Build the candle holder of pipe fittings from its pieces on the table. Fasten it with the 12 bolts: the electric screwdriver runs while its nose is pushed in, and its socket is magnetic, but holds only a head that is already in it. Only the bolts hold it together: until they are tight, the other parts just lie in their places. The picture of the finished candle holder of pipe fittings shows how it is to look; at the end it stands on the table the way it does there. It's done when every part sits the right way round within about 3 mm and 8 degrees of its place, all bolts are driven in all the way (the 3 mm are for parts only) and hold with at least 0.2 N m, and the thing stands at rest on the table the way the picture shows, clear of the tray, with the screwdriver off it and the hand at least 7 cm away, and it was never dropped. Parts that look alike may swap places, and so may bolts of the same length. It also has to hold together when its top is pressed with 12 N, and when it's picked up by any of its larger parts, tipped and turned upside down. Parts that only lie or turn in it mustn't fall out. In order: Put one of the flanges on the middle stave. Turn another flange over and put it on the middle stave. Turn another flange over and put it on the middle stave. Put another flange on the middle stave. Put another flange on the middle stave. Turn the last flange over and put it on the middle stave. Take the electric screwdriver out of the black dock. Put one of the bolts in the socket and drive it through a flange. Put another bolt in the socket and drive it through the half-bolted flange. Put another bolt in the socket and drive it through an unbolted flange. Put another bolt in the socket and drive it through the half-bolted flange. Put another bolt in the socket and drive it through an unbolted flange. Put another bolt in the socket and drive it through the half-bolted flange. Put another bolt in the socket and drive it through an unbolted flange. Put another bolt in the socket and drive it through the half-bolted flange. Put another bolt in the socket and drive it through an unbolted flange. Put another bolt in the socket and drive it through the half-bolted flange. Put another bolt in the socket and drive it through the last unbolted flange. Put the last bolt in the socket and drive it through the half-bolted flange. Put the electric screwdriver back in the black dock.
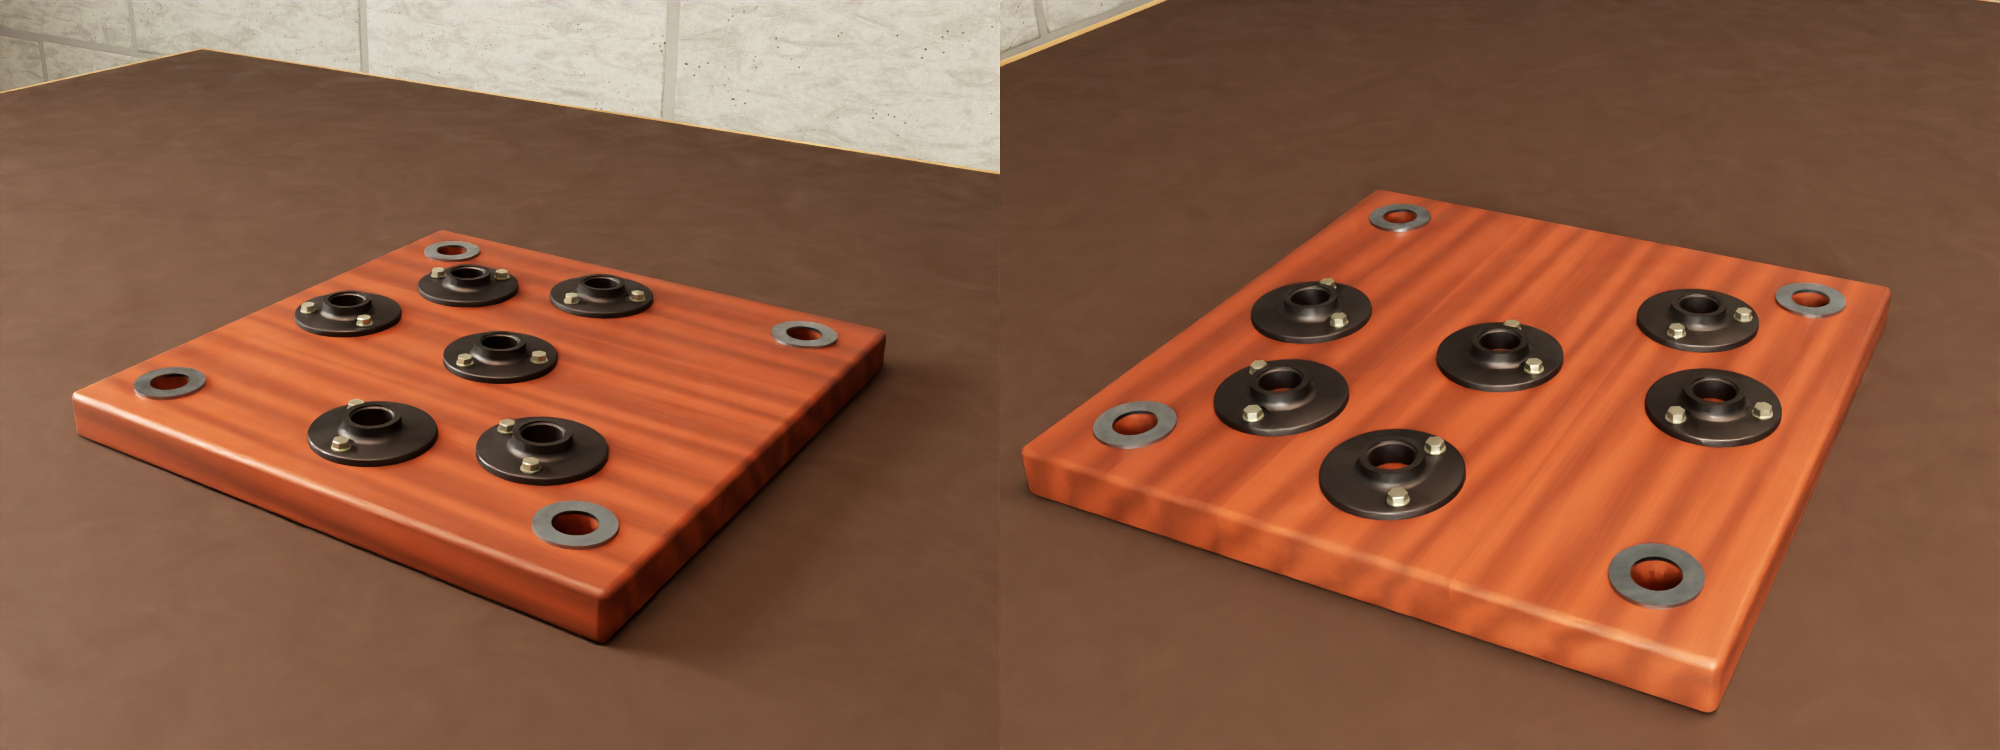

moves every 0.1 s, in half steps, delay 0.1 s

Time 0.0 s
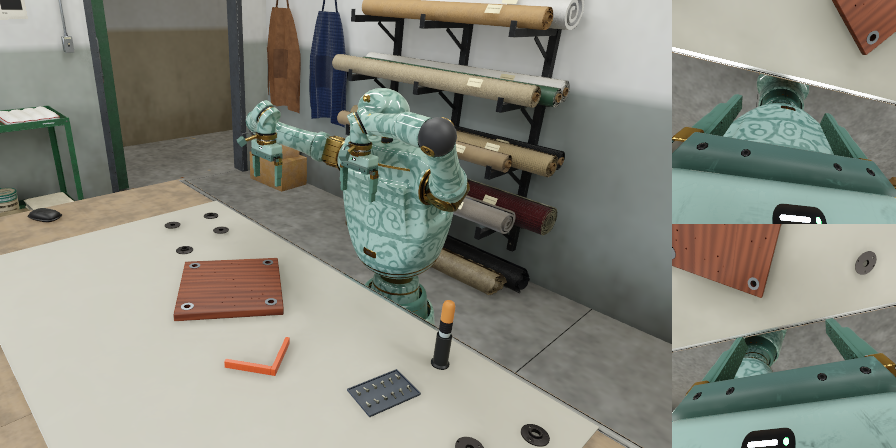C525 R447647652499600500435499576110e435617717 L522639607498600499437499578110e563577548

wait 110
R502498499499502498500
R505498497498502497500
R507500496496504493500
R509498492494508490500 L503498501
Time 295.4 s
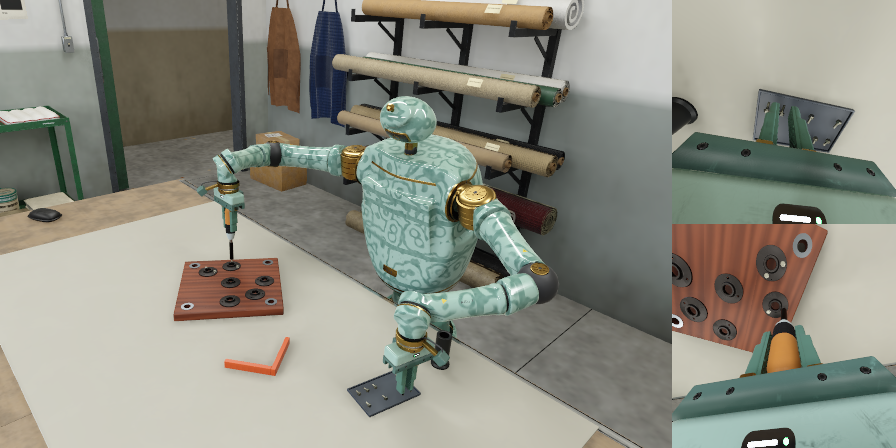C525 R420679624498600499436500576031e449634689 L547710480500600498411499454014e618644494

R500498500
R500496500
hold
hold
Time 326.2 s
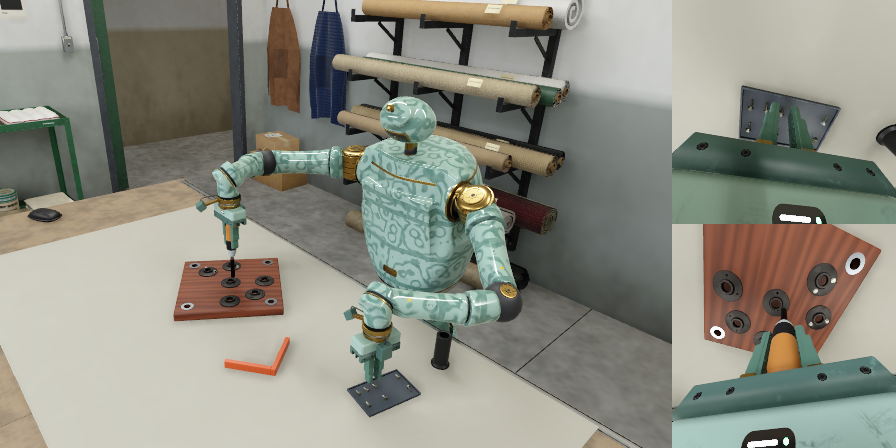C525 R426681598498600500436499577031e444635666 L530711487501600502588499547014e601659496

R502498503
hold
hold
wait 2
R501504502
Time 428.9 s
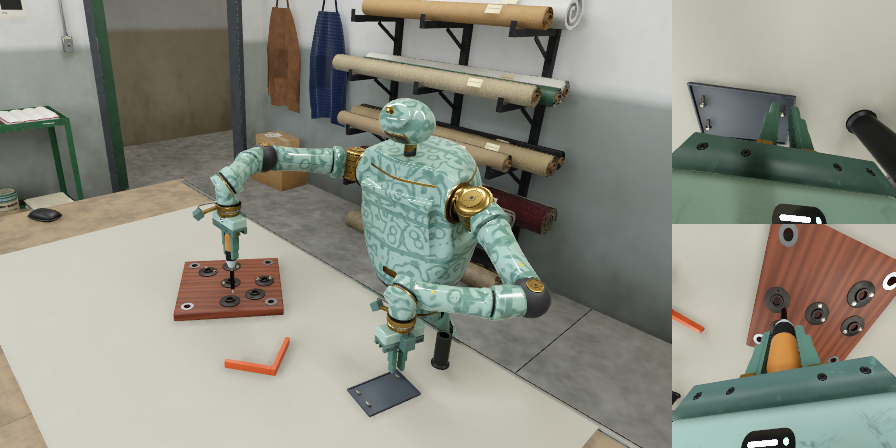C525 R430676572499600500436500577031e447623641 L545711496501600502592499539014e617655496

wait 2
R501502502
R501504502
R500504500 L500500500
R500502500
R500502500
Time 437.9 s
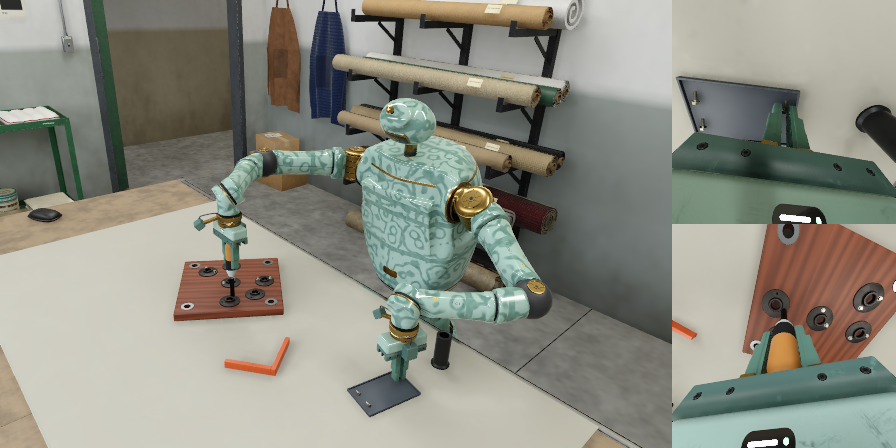C525 R430683572498600500436499577031e446627641 L546714492501600502593499537008e618657496

L488490491500500500497
L488502491500500500497
L493510492500500500497
L498510497500500500514
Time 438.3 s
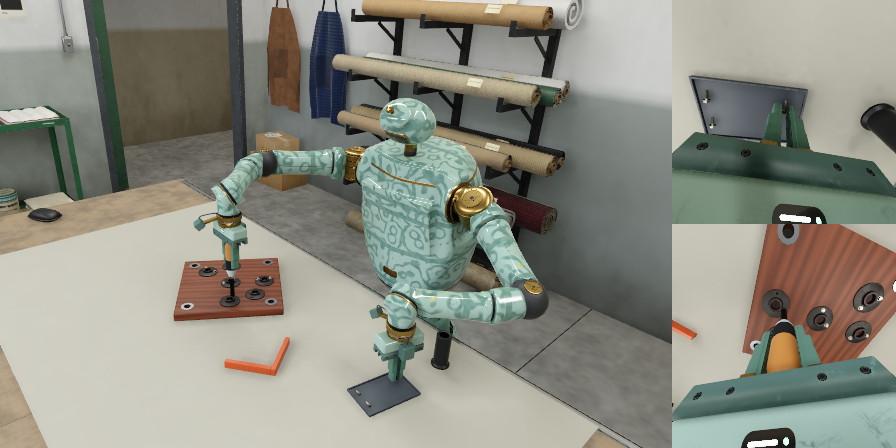C525 R430683572498600500436499577031e446627641 L544714491501600502593498537008e615657496

L499506498500500500506
hold
hold
hold
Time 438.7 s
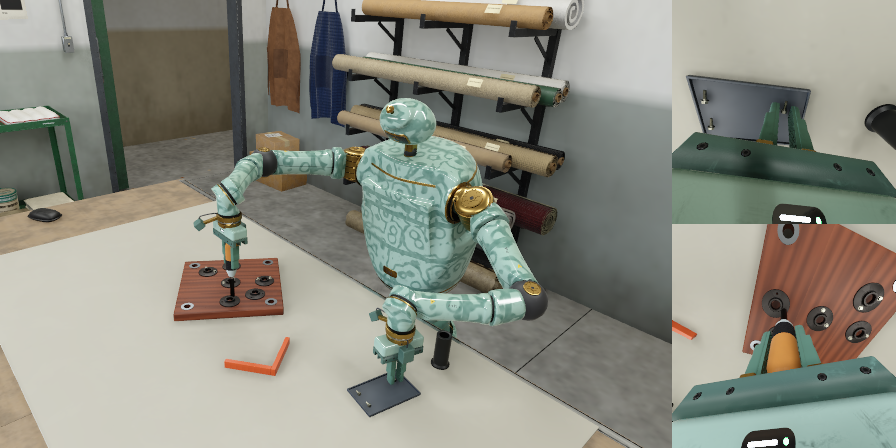C525 R430683572498600500436499577031e446627641 L544715490501600502593498537014e615657496

hold
hold
L501492502
L499480503
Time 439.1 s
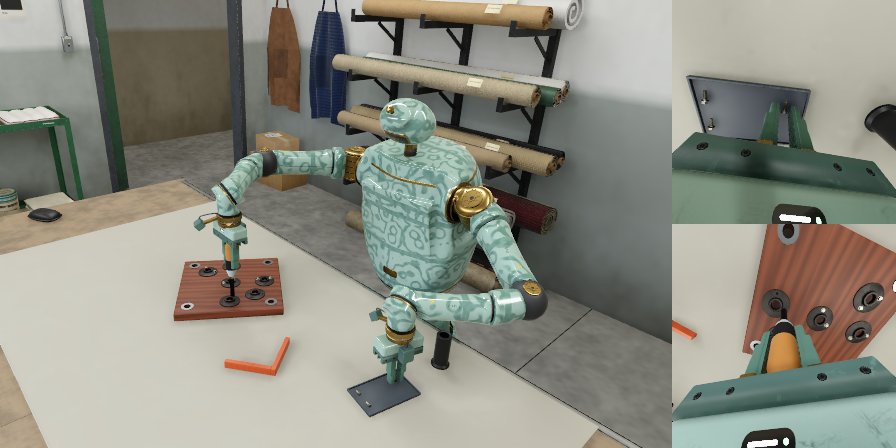C525 R430683572498600500436499577031e446627641 L544714490501600502593498537014e615657496

L497480506
L494488513
L492494514
L494498510
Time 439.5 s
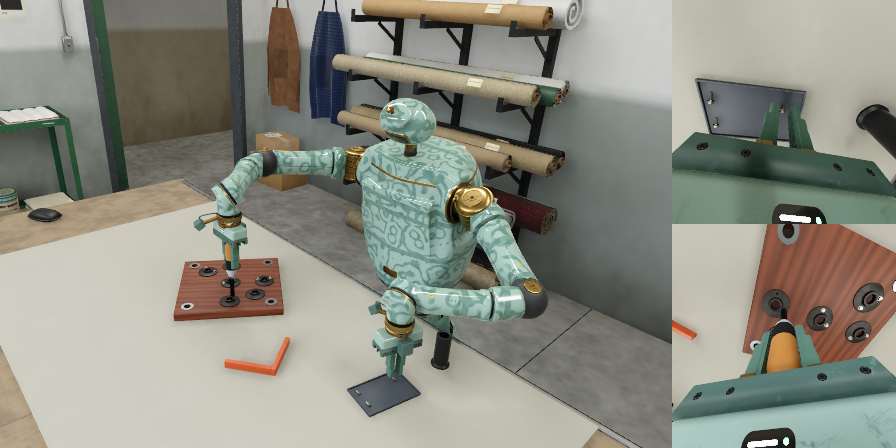C525 R430683572498600500436499577031e446627641 L543711492501600502593499537014e615656496

L497500506
hold
hold
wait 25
L500504500500502500500
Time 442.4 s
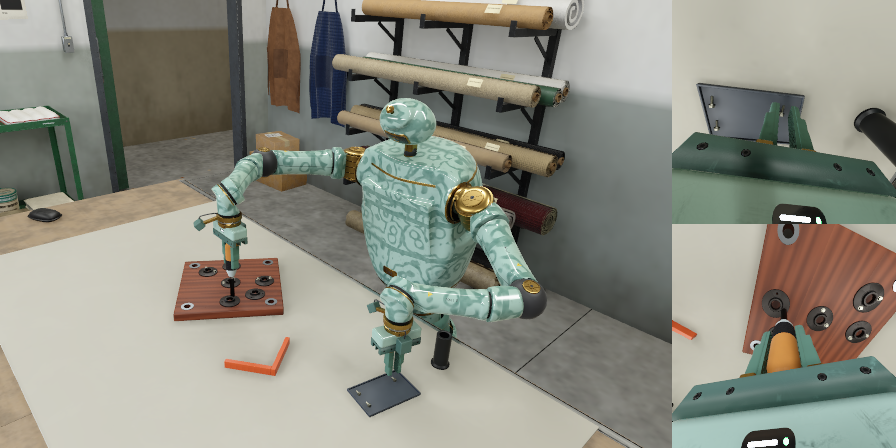C525 R430683572498600500436499577031e446627641 L543711494501600502593498537014e614656496

L500508500
L499508498500504500500
L499508498500504500500
L500508500
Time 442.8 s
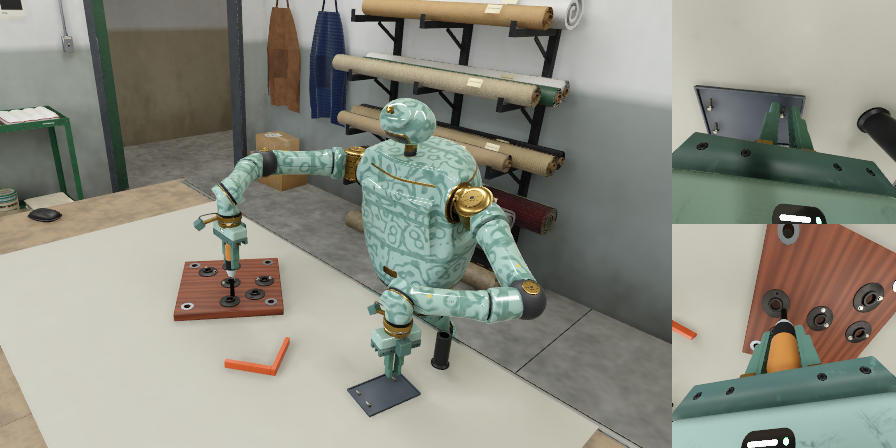C525 R430683572498600500436499577031e446627641 L543712493501600502594498535014e614657496

L500508500
L500508500
L498506501
L498506501
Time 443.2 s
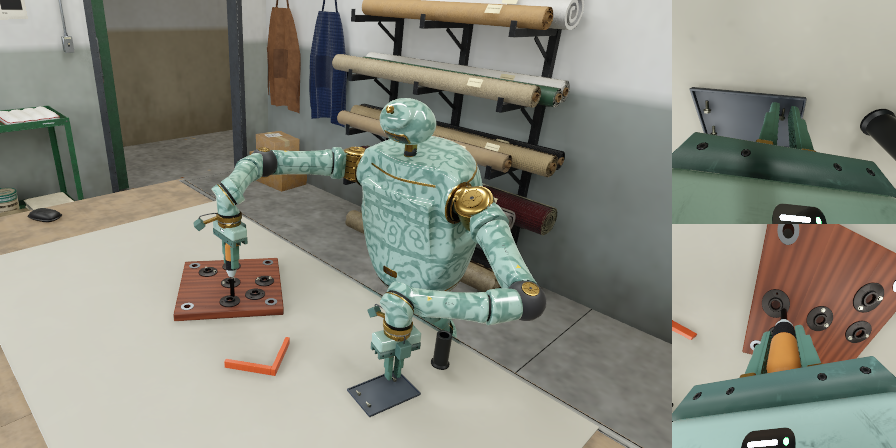C525 R430683572498600500436499577031e446627641 L543714493501600502594499534014e614658496

L500508500
L503508501
L501506502
L500500500
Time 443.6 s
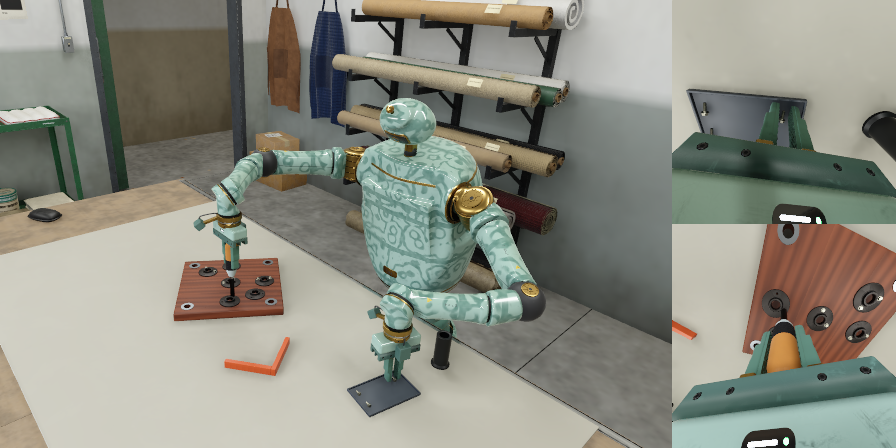C525 R430683572498600500436499577031e446627641 L543715493501600502594499534014e614658496

hold
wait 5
L500500500500500500486
hold
hold
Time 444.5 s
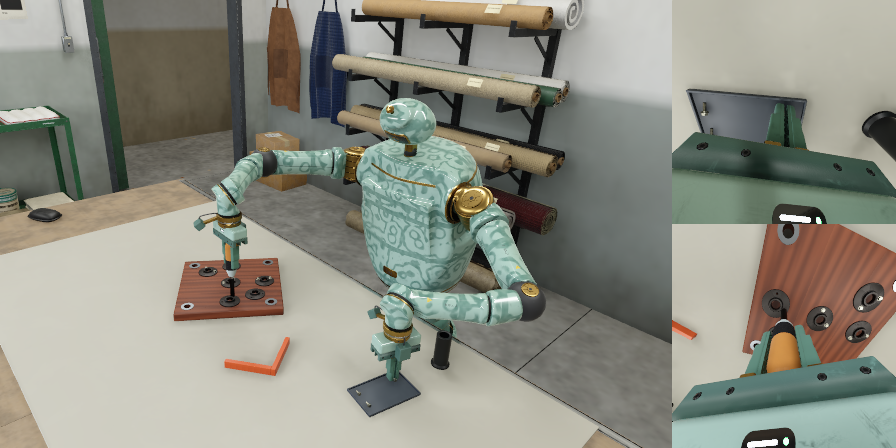C525 R430683572498600500436499577031e446627641 L543715493501600502594499534002e614658496

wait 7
L500496500
L500484500
L500474500
L500472500
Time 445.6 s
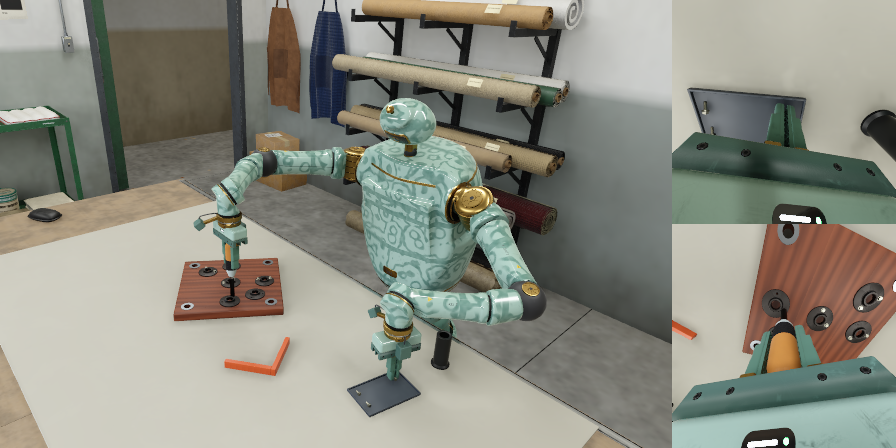C525 R430683572498600500436499577031e446627641 L543713493500600502594499534002e615657496

L498478501
hold
L500498500
hold
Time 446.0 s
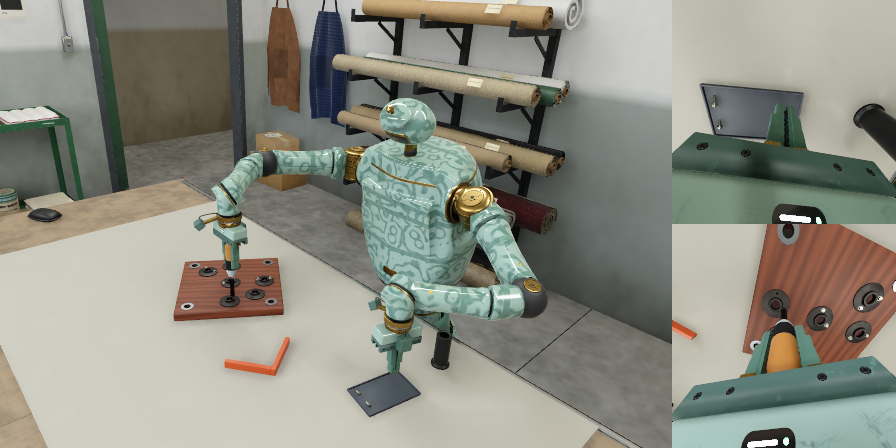C525 R430683572498600500436499577031e446627641 L543709493501600502594499534002e614655495

hold
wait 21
R500502500 L498486501
R500486500 L497466502
R498468501 L487460514504480502500
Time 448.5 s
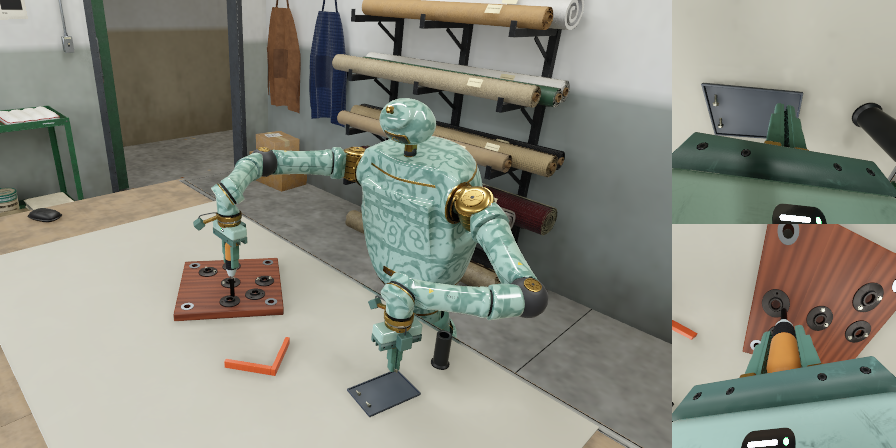C525 R430682572498600500436499577031e446626641 L542706493500600502594499534002e614654495

R499450503 L474466536511448507500
R515438503496500498500 L463474552522424510500
R538440501494500494500 L456482560529408511500
R563446501491500492500 L456486563534402506500
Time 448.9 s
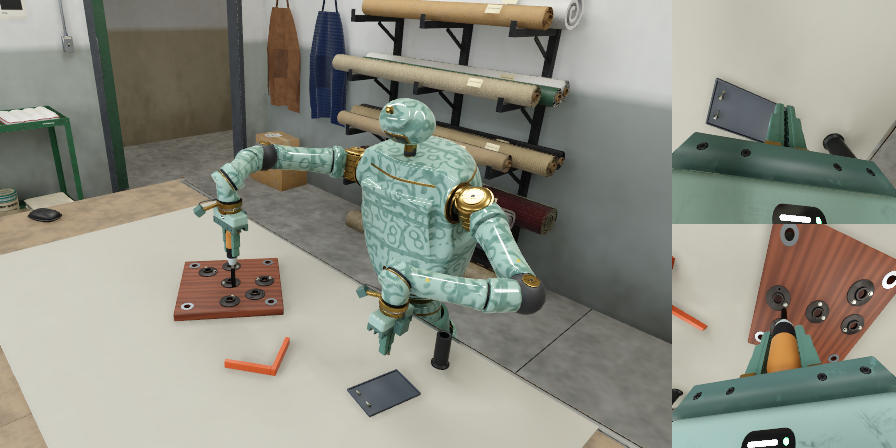C525 R433670572500600497436502577031e447620643 L535700504490599514563496578002e612652494

R587452498487500489500 L456488563538400501500
R599456496485500486500 L454488564541402499500
R601462495484500484500 L454488564544404495500
R601462495484500484500 L454488564550404490500
